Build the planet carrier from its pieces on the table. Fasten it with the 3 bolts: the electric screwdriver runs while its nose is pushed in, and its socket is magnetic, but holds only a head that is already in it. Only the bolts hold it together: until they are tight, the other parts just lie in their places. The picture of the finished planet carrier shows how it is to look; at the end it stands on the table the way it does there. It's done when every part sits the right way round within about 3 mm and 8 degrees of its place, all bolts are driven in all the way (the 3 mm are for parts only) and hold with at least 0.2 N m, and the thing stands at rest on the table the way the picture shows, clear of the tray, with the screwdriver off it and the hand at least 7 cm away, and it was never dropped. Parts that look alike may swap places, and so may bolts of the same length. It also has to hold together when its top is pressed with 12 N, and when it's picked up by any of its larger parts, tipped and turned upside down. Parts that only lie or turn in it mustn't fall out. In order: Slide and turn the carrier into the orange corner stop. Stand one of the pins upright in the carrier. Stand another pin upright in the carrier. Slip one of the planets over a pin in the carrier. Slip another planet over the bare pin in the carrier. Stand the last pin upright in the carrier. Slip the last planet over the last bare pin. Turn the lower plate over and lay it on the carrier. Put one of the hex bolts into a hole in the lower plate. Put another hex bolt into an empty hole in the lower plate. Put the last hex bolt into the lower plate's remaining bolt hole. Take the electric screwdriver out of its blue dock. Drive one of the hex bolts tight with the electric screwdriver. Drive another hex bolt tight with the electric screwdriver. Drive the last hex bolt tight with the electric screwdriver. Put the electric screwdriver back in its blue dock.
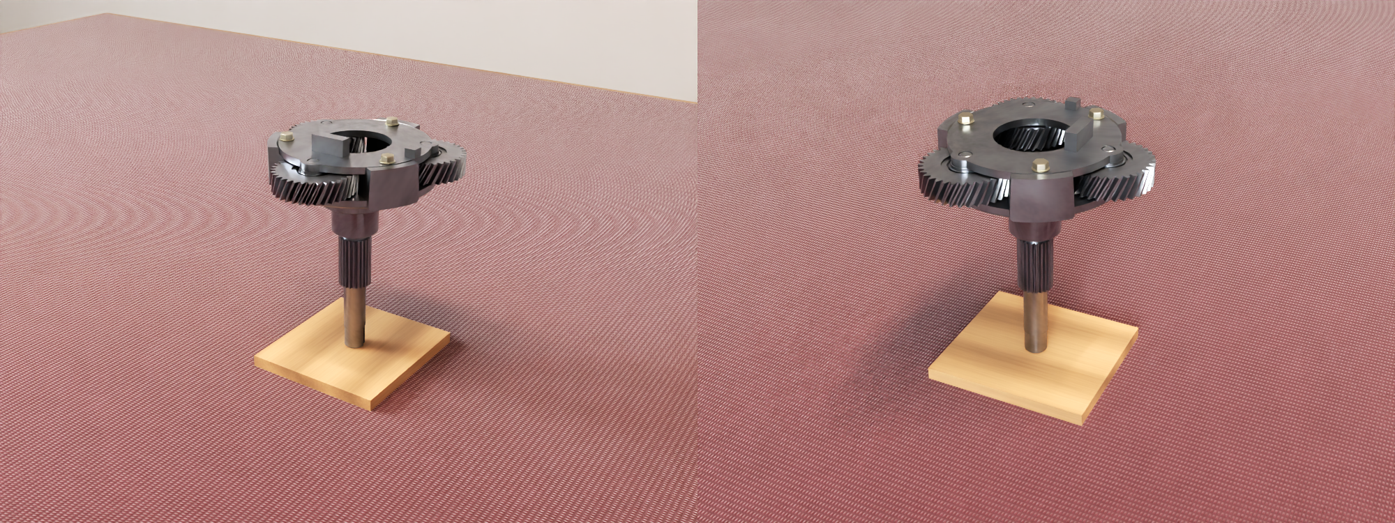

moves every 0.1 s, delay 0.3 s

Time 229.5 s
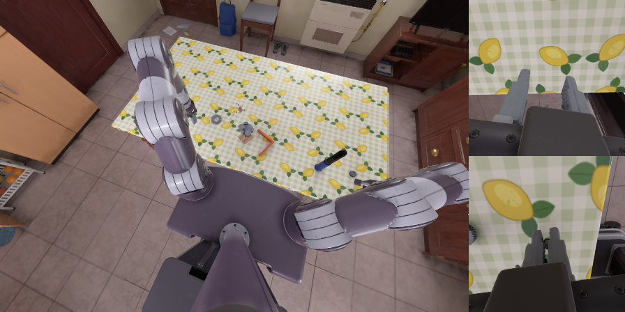C567 R662714285502600499480500402009e629595275 L442685380500600501585500447043e451568343

R454492510500492500500
R450491511501491501500
R450491511501490501500
R450492510500490501500
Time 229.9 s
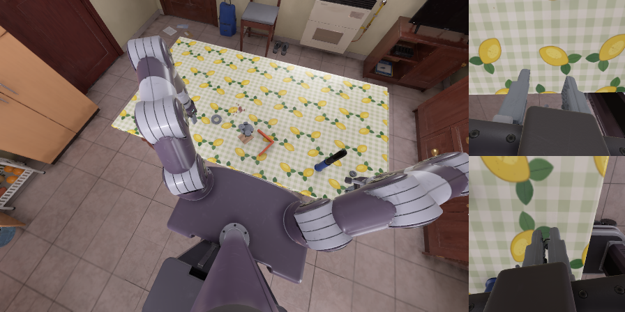C567 R647711289503600499490500401009e624587280 L442685380500600501585500447043e451568343

R450492511500489501500
R450491512500489501500e468489517
R449491511500488500500e458491511 Le500499501
R448492510500488500500e454493508
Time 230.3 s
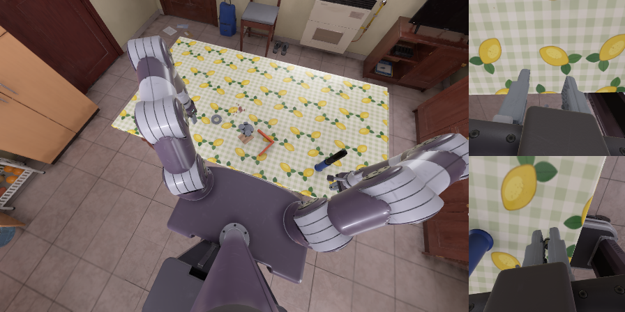C567 R625707294502600500505500400009e615580287 L442685380500600501585500447043e451568343

R449491511499488500500e455492509 Le499498503
R449492511499487501500e455493509
R451491515500487500500
R452493517500487500500
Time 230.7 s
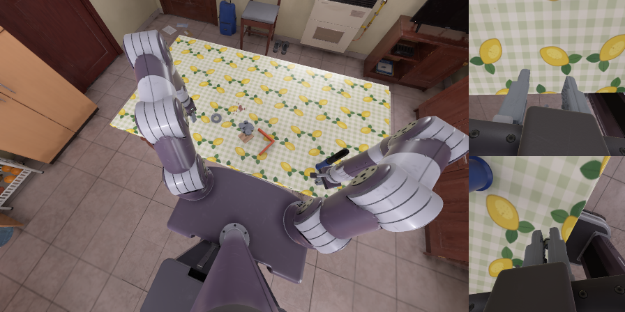C567 R603700299502600501523501403009e596573291 L442681379500600501585500447043e452564343

R455492524499487500500
R459492529499487500500
R464492535500487500500e465494521
R466492539500487500500
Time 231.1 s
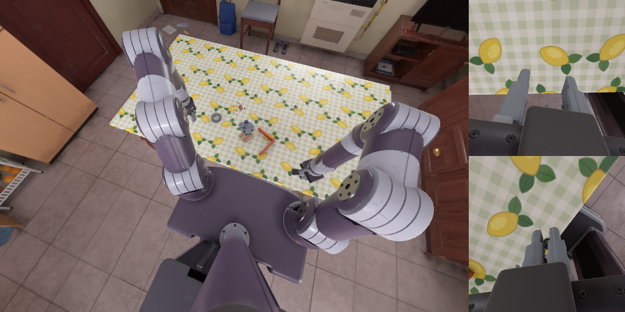C567 R583696307501600501541501409009e579569298 L442680380500600501585500447043e452564343

R467493541500487500500
R469493541501487501500
R470492542501487501500
R470492543501487501500
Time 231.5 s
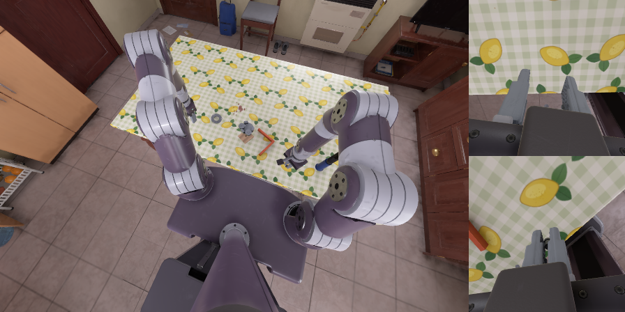C567 R568695323502600500558499418009e565569305 L442682379500600501585500447043e452565344

R470492543500488501500
R470492543500488501500
R471492543501488501500
R471492544501489501500
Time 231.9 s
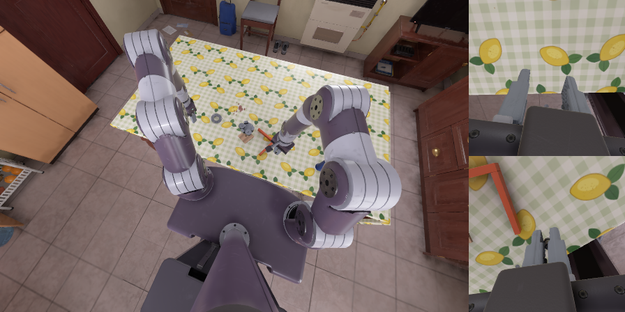C567 R555691341502600501572499431009e555570310 L442682379500600501585500447043e452565343

R471492544501490501500
R471492542501490501500
R472492541501490500500
R472493541502491499500
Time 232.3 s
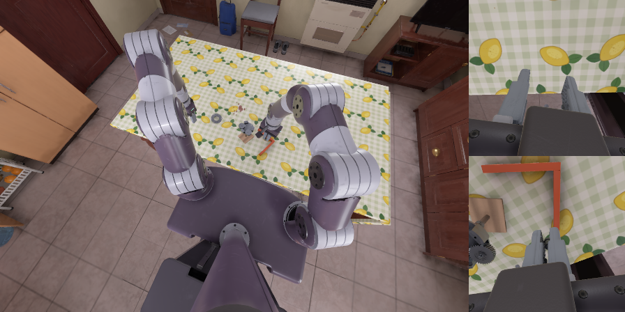C567 R542688359501600501583500444009e548576316 L442682379500600501585500447043e452565343

R476497536502493499500
R481503529502495499500
R488507518502497500500
R495509508
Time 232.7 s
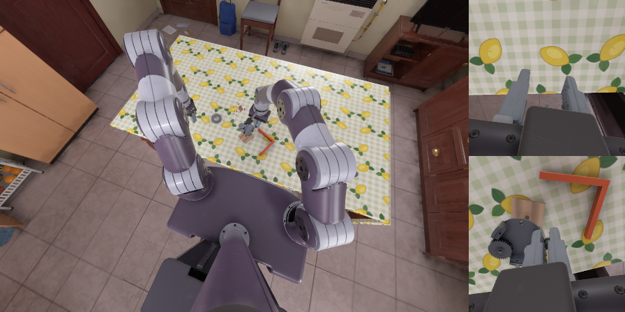C567 R530686376502600501589499455009e541586321 L442682379500600501585500447043e452565343

R499506502
R501502499501500500500
hold
hold
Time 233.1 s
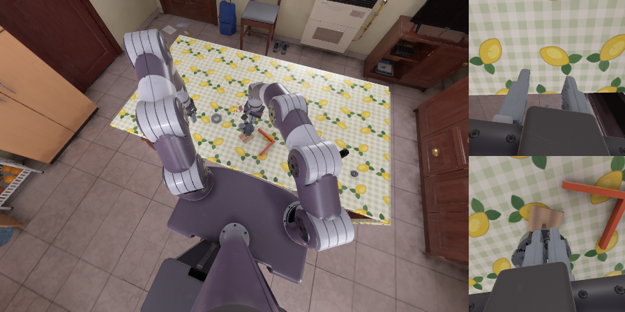C567 R526690381502600503590499457009e539592324 L442682379500600501585500447043e452565343

R500499499
hold
hold
hold
hold
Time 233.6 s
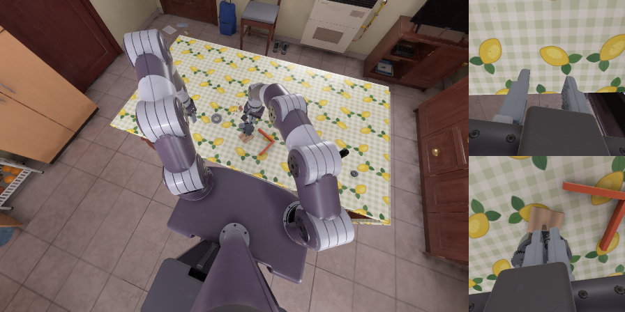C567 R526690381503600503590499457009e539593324 L442682379500600501585500447043e452565343

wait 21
R501500498
R501503498
R501505498
R501505498
R501503499
R501501499
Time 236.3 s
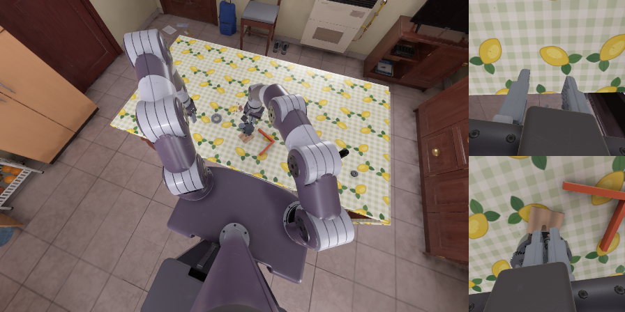C567 R527691381503600503590499457009e539593324 L442682379500600501585500447043e452565343

hold
hold
hold
hold
R500499499
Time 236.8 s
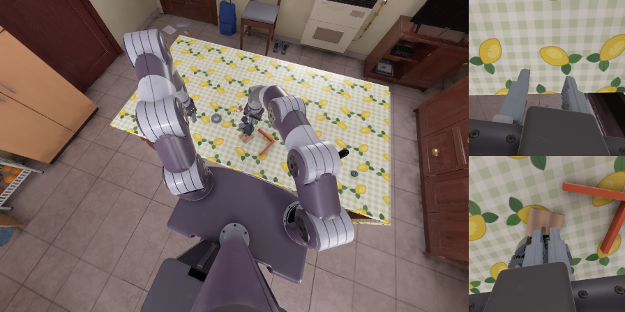C567 R527693381503600503590499457009e539594324 L442682379500600501585500447043e452565343

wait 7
R500500499
R500501499
hold
R501501498
hold
hold
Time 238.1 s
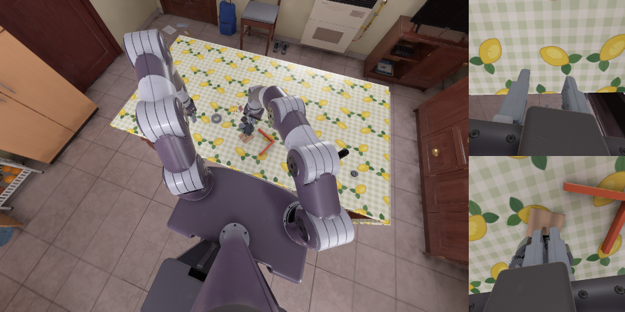C567 R526693381503600503590499457009e539595324 L442682379500600501585500447043e452565343

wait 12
R502500498
hold
hold
R501499499
hold
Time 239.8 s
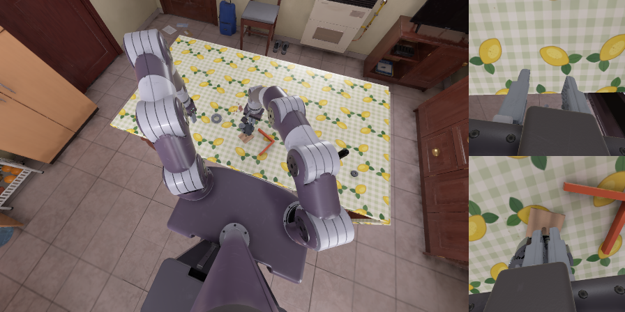C567 R527693381503600504590499457009e539595324 L442682379500600501585500447043e452565343

R500499500
R500499499
R499499498
hold
R500499498
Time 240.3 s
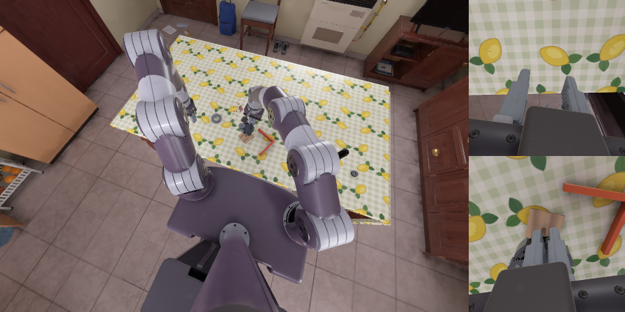C567 R527693381503600503590499457009e539595324 L442682379500600501585500447043e452565343

hold
R501499497
R501499498
hold
hold
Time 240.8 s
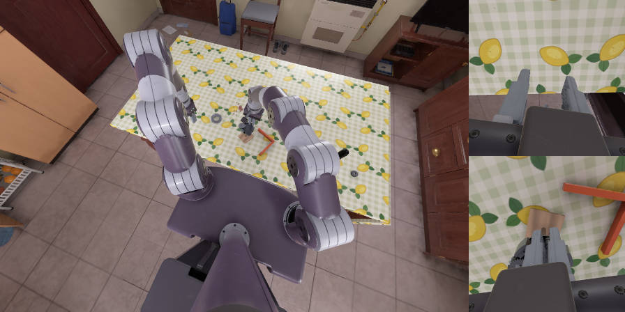C567 R527693381503600504590499457009e539595324 L442682379500600501585500447043e452565343

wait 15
R500500499
R500501499
hold
R500500498500500500515
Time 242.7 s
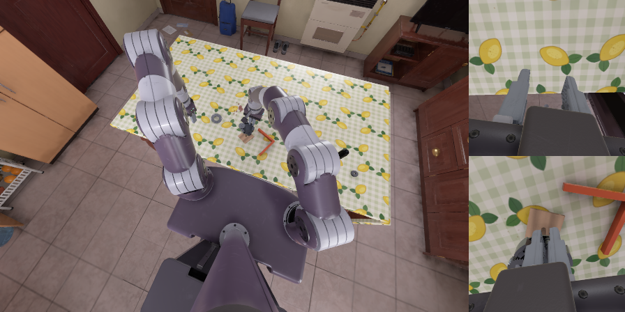C567 R527694381503600504590499457009e539595324 L442682379500600501585500447043e452565343

R500499498500500500504
hold
R501499499
hold
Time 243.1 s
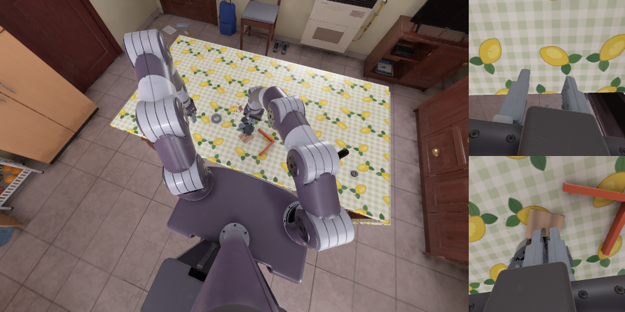C567 R527694381503600503590499457022e539595324 L442682379500600501585500447043e452565343

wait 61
R500498499
R501494499
R503489498
R507485495
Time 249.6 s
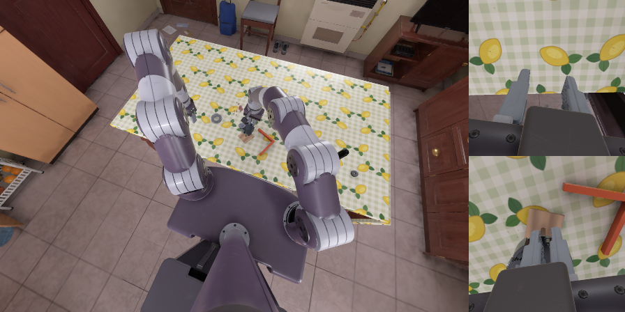C567 R527694381503600503590499457013e539595324 L442682379500600501585500447043e452565343

R515481492500501501505
R526480486499503502500
R536480482498504502510
R542480480498504501500
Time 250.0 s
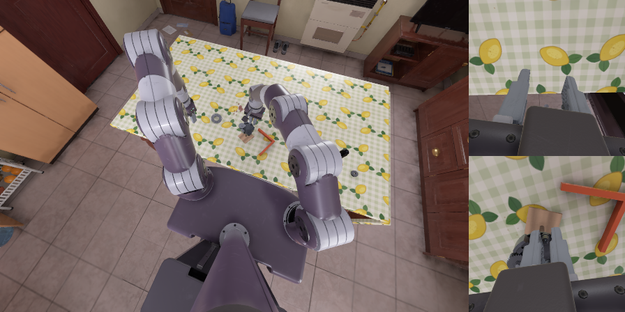C567 R529689380503600504590499457013e541589323 L442682379500600501585500447043e452565343

R545480480499505500506
R545481479499505500500
R545481478499505500505
R545480478499506499500
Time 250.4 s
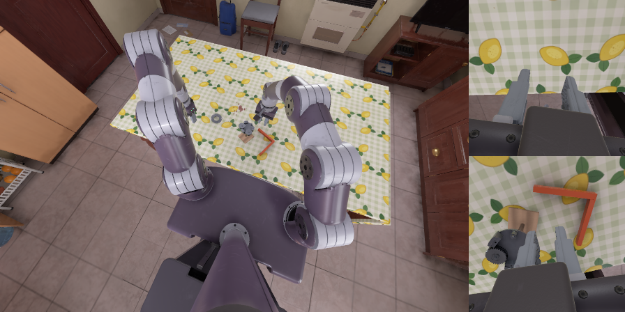C567 R544681373500600502588501452028e551576318 L442682379500600501585500447043e452565343

R546480478499506499505
R545480478499506499500
R545480478500507500505
R545480477500507500500
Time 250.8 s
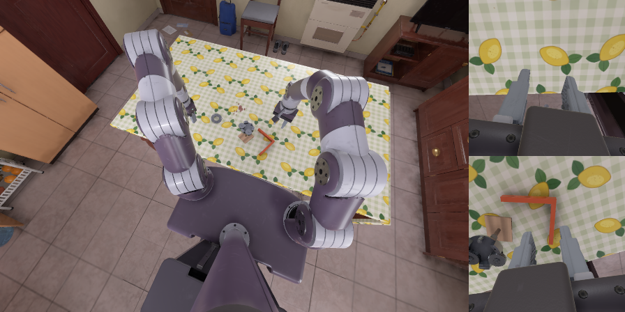C567 R564673365501600502584501445038e562566312 L442682379500600501585500447043e451565343

R545480477499507499505
R546480478499507499500
R546480479499507499505
R545480478499507500500
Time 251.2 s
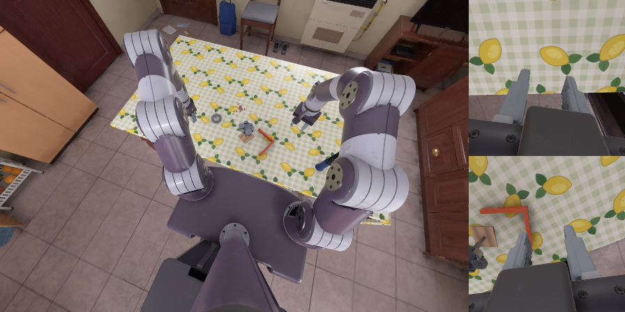C567 R583664356500600502578501437048e572558304 L442682379500600501585500447043e451565343

R545480478499507500505
R545481478500507499500
R546480478500507499500
R546480478499507499500
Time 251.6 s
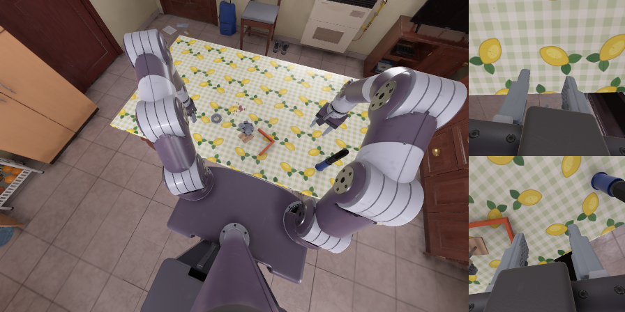C567 R602656347500600502571501429058e580554296 L442682379500600501585500447043e451565343

R546484478499507499500
R547492478499507500500
R546503478500507500500
R543518480500507499500
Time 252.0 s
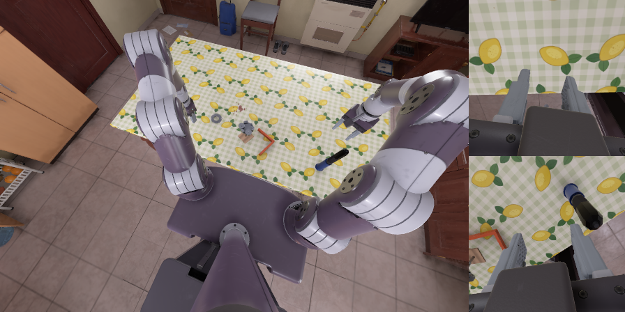C567 R622648338501600501563500422058e588552290 L442682379500600501585500447043e451565343

R538529483500506499500
R531537486499506499500
R527542487500507499500
R525545487500507499500
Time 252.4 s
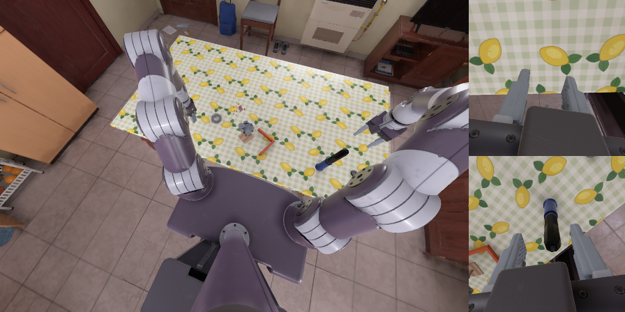C567 R641652330501600501555501416058e599558289 L442682379500600501585500447043e451565344

R525546487500506499500
R524545487500506499500
R524545488500506499500 L500499499
R524545489501505499500
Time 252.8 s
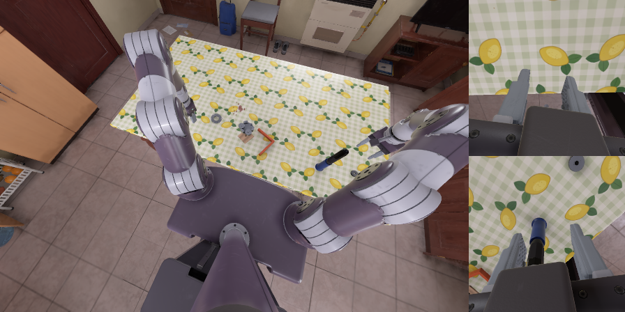C567 R652670325501600500546500411058e610572291 L442682379500600501585500447043e451565343

R524546488501505499500
R524545489500505498500
R524544489500505498500
R519540491501504499500
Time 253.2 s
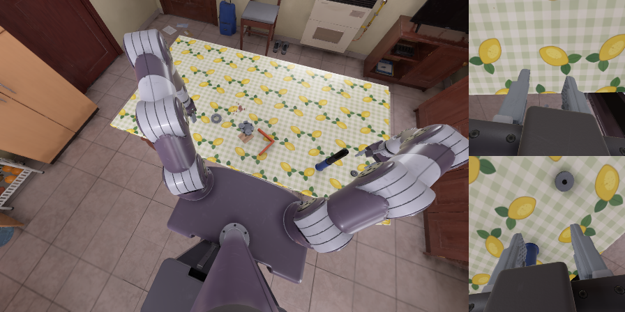C567 R662690320500600500539500408058e619589290 L442682379500600501585500447043e451565343

R514533493501503499500
R508523496
R503514497
hold
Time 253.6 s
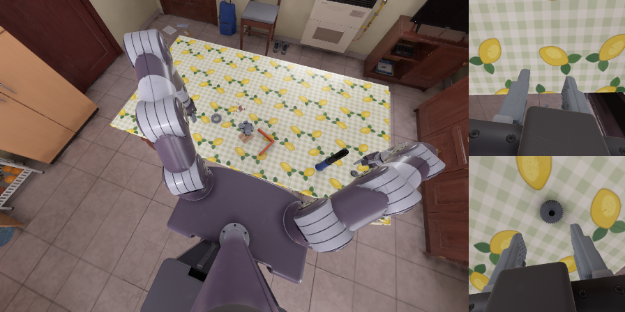C567 R671708316501600500533500406058e624608288 L442682379500600501585500447043e451565343

R499501500
hold
hold
hold
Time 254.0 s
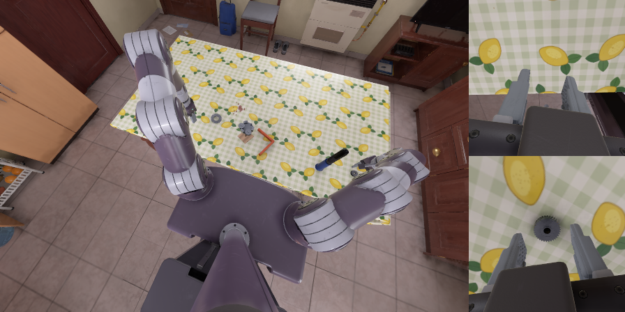C567 R673713315502600500532500405058e624612288 L442682379500600501585500447043e451565343

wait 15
R499500499500500500503
R500502499
R500506499500500500493
R499510498
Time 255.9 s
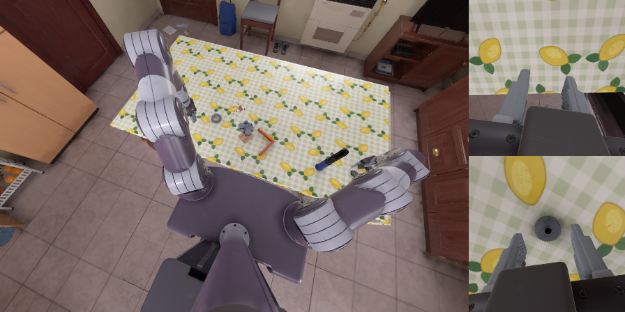C567 R673713315502600501532500405059e624612288 L442682379500600501585500447043e451565343

R499511498
R500509499
R500506500
R500503500
